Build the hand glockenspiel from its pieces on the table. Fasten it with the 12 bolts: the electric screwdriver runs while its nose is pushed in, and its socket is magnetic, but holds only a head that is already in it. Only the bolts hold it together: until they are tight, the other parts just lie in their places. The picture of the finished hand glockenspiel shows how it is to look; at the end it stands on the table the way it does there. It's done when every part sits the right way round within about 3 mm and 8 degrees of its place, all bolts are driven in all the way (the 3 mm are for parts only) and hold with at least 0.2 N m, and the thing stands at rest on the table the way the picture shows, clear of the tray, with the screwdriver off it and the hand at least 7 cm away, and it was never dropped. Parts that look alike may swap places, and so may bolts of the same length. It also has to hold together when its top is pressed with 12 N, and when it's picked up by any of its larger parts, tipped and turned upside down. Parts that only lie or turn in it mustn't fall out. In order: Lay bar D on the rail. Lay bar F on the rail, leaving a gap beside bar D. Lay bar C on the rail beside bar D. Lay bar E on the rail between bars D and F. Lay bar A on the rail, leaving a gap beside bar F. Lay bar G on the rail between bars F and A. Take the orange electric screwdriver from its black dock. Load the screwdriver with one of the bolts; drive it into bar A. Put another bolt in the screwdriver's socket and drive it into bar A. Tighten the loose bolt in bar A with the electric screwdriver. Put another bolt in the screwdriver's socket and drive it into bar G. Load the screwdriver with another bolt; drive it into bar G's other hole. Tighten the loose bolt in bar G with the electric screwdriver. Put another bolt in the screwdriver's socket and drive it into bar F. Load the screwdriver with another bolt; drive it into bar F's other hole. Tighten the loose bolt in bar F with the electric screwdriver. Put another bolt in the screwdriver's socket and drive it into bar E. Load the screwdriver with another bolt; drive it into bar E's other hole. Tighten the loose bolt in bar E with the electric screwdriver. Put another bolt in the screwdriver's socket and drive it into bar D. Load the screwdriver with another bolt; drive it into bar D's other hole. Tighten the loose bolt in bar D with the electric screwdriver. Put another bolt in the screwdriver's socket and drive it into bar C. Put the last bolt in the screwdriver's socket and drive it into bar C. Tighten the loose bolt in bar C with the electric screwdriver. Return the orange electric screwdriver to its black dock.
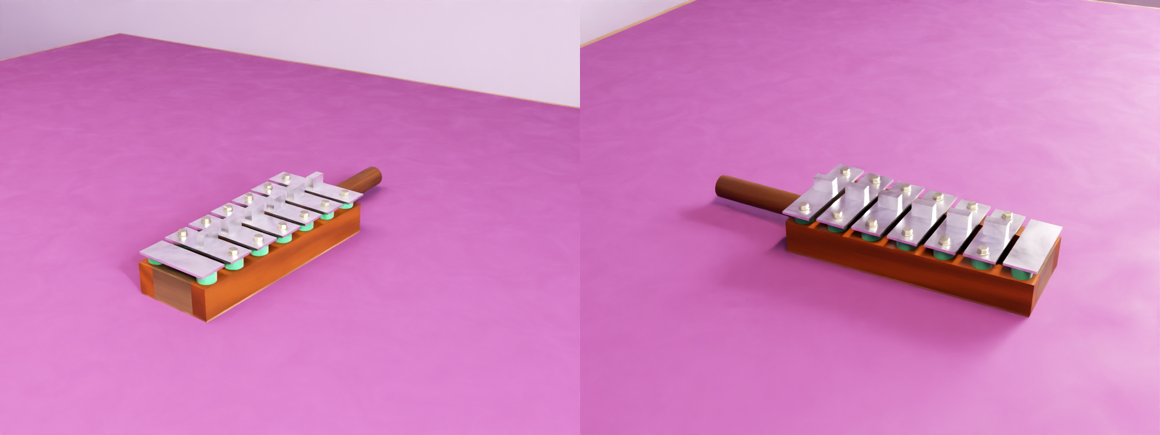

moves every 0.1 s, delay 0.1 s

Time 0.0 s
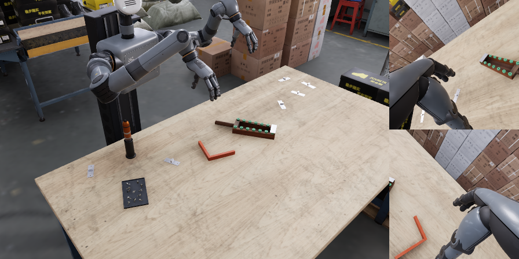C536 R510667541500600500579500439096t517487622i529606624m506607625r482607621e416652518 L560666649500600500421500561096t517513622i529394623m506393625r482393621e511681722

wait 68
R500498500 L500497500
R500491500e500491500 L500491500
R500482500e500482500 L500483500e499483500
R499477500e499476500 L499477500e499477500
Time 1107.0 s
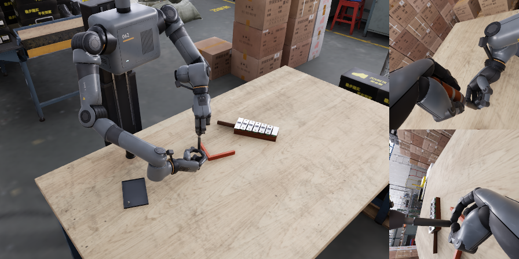C536 R504727517538492592583547470000t517540607i524553609m506544566r487542559e395690528 L504696515499600503485497599021t517474623i525437625m506436625r486457556e505681621

hold
hold
hold
hold
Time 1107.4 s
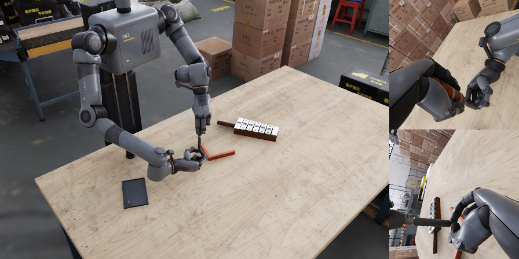C536 R504727517538492592583547470000t517540607i524553609m506544566r487542559e395690528 L504696515499600503485497599021t517474623i525437625m506436625r486457556e505681621

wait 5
R500501500t502503499
R500502500t502502499i500497498
R499504501 Lm500515494
R499505500m500500501r500499501
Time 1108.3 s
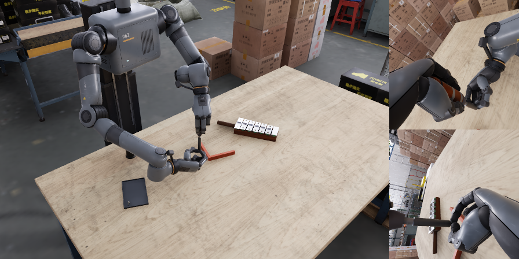C536 R504728517538491592583547470000t518540607i524553609m506544566r487542559e396690528 L504696515499600503485497599021t517474623i525437625m506436625r486457556e505681621

R498506499
R498506497
R498504495t500502499i500498499m500500501r500500501 L500498501
R498503494
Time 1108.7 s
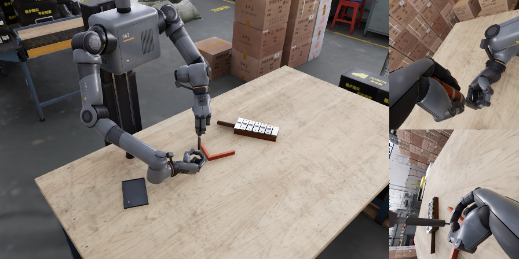C536 R503730515538491592583547470000t519541607i524551608m506544567r487541560e397689527 L504696515499600502485497599021t517474623i525437625m506436625r486457556e505681622

Rt499501500m500500501r500500501
hold
hold
hold
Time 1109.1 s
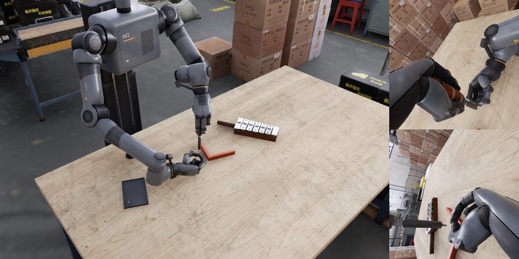C536 R503730515538492592583547470000t518541607i524551608m506544568r487542561e398689527 L504696516499600502485497599021t517474623i525437625m506436625r486457556e505681622

hold
Rm500500501
hold
hold
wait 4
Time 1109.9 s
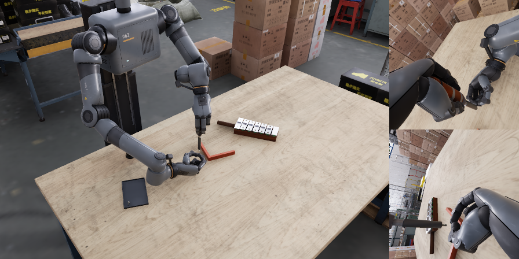C536 R503731515538492592583547470000t518541607i524551608m506544569r487542561e397689527 L504696516499600503485497599021t517474623i525437625m506436625r486457556e505681622

hold
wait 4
Lt506465486
hold
hold
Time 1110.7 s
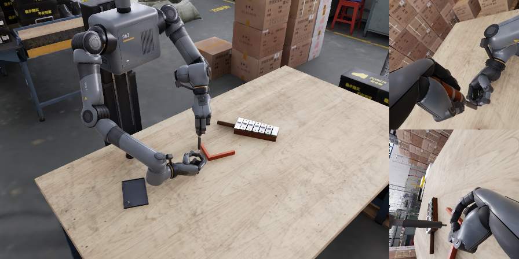C536 R503731515538492592583547470000t518541607i524551608m506544569r487542561e397689527 L504696516499600503485497599021t517474624i525437625m506436625r486457556e505681622

hold
Lt504465486
hold
hold
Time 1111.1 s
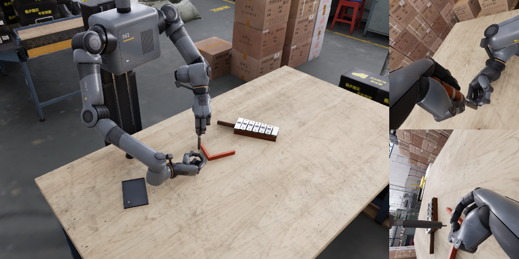C536 R503731515538492592583547470000t518541607i524551608m506544569r487542561e397689527 L504696516499600503485497599021t518474624i525437625m506436625r486457556e505681622

hold
hold
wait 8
R498500496r500499501 L500495500
R495500490t500499500i500501500m500500503r500499503 L500489501
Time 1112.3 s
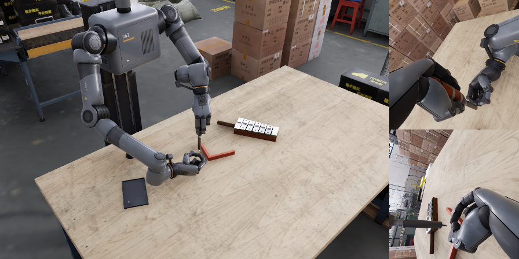C536 R503731514538492592583547470000t518541607i524551608m506544569r487541561e398689527 L504696516499600503485497599021t517474624i525437625m506436625r486457556e505681621

R490499483497498501500t500494501i501506501m500500505r500499505 L504487507500499500500
R484499477493495503500t500492501i501509501m500500505r500500505 L511490517500496500500
R478496473487491504500t500493500 L518495527500493500500
R473492474481486505500 L524500534500491500500t504466486
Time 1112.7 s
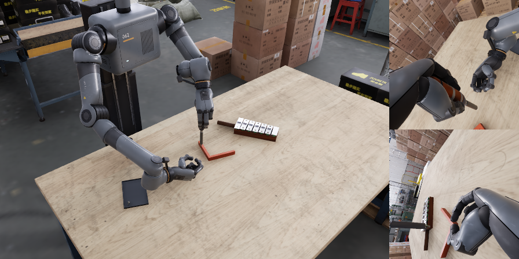C536 R496730504531503595584547472001t517534608i525559609m506544574r487541566e398685521 L508692522499600502480498598021t517474624i525437625m506436625r486457556e507682626

R470490475476484505500i500501500m500500501e489479475 L527502539500490500500
R469491476475483504500 L526502541500490500500
R468491476475483501500 L526502540501490499500
R468493477475483499500 L527503539501489499500
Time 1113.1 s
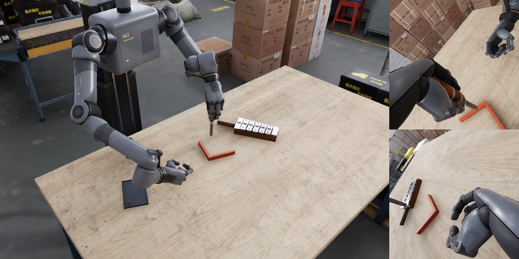C536 R482728493506539592588541476003t517533607i525560609m506544575r487541567e392676512 L520693540499600502465498594021t517474623i525437625m506436625r486457556e507686641

R468495477475483498500 L527503539501489500500m500516493
R468497477475483496500 L526503540500490500500
R467500478475483495500 L526503540500490500500
R467503478475483495500 L527503540501490500500
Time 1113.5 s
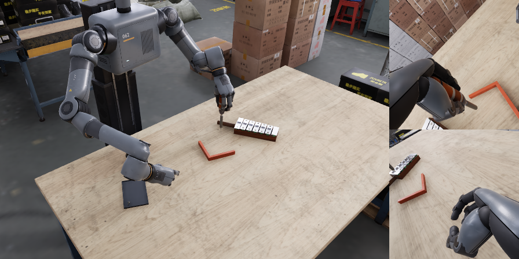C536 R467728482488571569595529486003t517533607i525560609m506544575r487541567e383671508 L532695557499600501450498587021t517474623i525437625m506436625r486457556e504688656

R466506478475483494500 L527502539501489500500
R466508479476483493500 L528502539500489500500
R466510479477484491500 L528503540500490499500t503466486
R466512479478483488500e469495507 L527503540501490499500
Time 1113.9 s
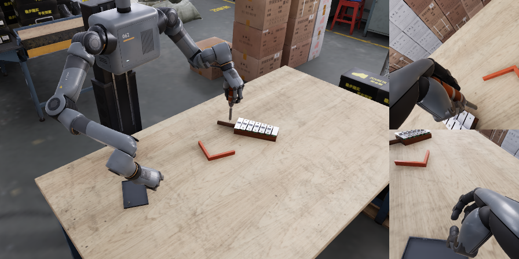C536 R452732471484593535599516503003t517533607i525560609m506544575r487541567e370669510 L544696575499600501437498578021t517474623i525437625m506436625r486457556e501688669

R467512480480484487500 L525503538501490500500
R469511482483485487500 L524502536500491500500t505466486
R475513485486488489500 L520505530500492500500i499515495
R482517489490492492500 L515509522501494500500i499515495
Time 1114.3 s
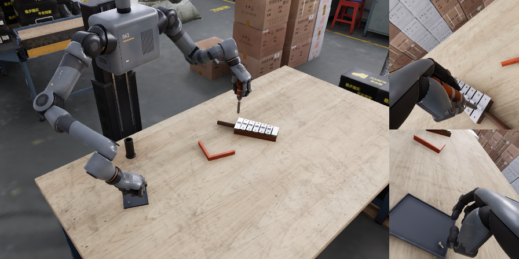C536 R439737462498600506597500523003t517533607i525560609m506544575r487541567e360668514 L554698590498600501427498568021t516474623i525437625m506435625r486457556e497688677

R490519494495495496500 L510512513501496499500
R496517497 L504513506
R499511500 L501510502
hold
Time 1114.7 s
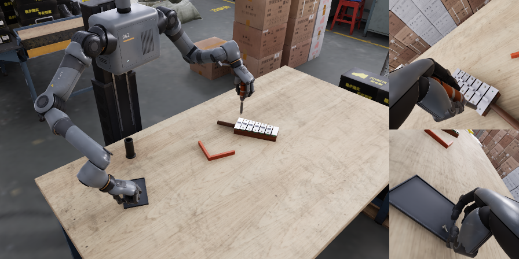C536 R437744460502600502596498527003t517533607i525560609m506544575r487541567e361671515 L557704594499600502424498565021t516474623i525437625m506435625r486457556e494688680

R500500500 L499500500
R500500500
R500500500500500499500
hold
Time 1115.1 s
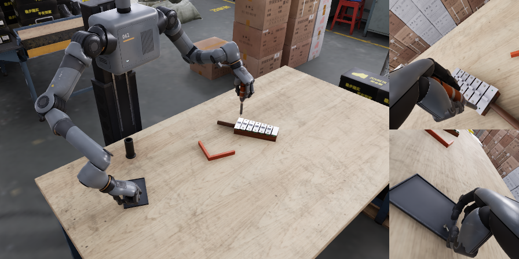C536 R437744460502600502596497527003t517533607i525560609m506544575r487541567e361671516 L557704594499600502424498565021t516474623i525437625m506435625r486457556e494688680

hold
hold
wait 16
Lt505466486
hold
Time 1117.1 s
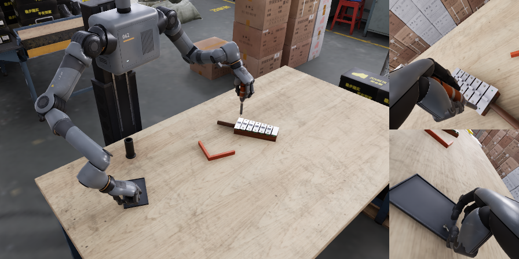C536 R437744460503600502596497527003t517533607i525560609m506544575r487541567e361671516 L557704594499600502424498566021t516474623i525437625m506435625r486457556e494688680

hold
hold
hold
hold
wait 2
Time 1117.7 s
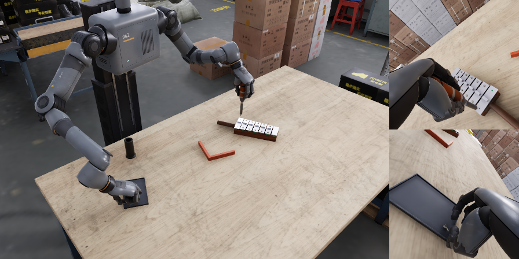C536 R437744460503600502596497527003t517533607i525560609m506544575r487541567e361671516 L557704594499600502424498566021t517474623i525437625m506435625r486457556e494688680

hold
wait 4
L500500499
L501503498500500501500
L501505498
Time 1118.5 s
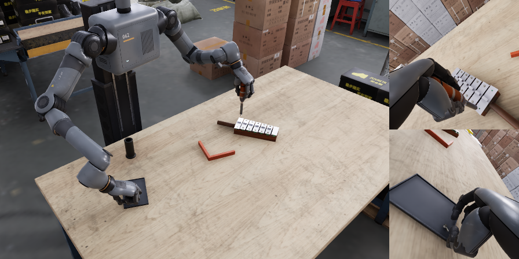C536 R437744460503600502596497527003t517533607i525560609m506544575r487541567e361671516 L557704594499600502424498566021t517474623i525437625m506435625r486457556e494688679

L501505499
L500505500
L499506501
L499506501
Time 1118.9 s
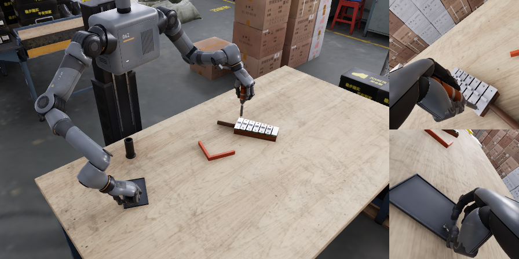C536 R437744460503600502596497527003t517533607i525560609m506544575r487541567e361671516 L557707593498600502425497566021t517474623i525437625m506435625r486457556e493688679

L500504500
L500502499
L500501500
hold
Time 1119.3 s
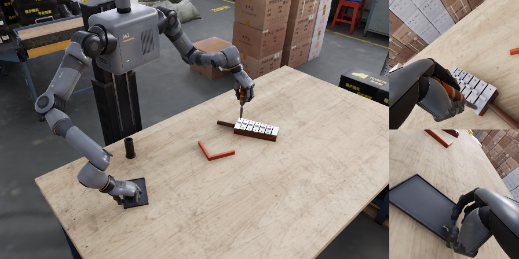C536 R437744460503600502596497527003t517533607i525560609m506544575r487541567e361671516 L557709593498600502425497566021t517474623i525437625m506435625r486457556e493689680

hold
L500501500
L500500500
L500500500501500500500
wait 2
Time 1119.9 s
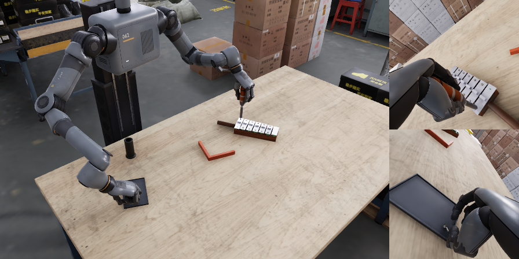C536 R437744460503600502596497527003t517533607i525560609m506544575r487541567e361671516 L557709593498600502424497565021t517474623i525437625m506435625r486457556e493689679

L501499501
L500499502
L499499501
L498499500
L498500499
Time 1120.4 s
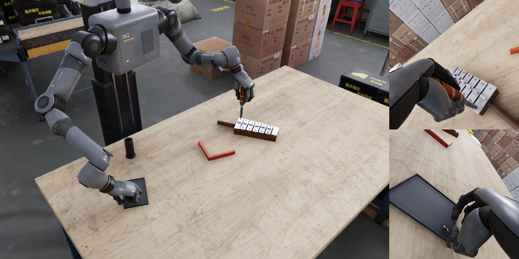C536 R437744460503600502596497527003t517533607i525560609m506544575r487541567e361671516 L557709594498600502424497565021t517474623i525437625m506435625r486457556e493689680

L499500499
L501500499
L502499499
L501499500
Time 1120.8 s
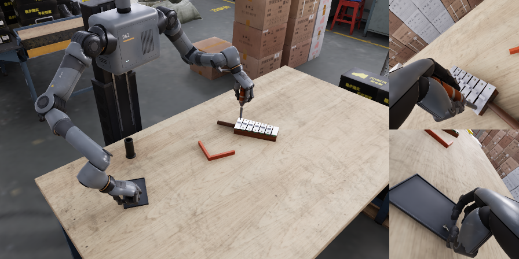C536 R437744460503600502596497527003t517533607i525560609m506544575r487541567e361671516 L557710593498600502424497565021t517474623i525437625m506435625r486457556e493689679

L500499501
L500499502
L499500502
hold
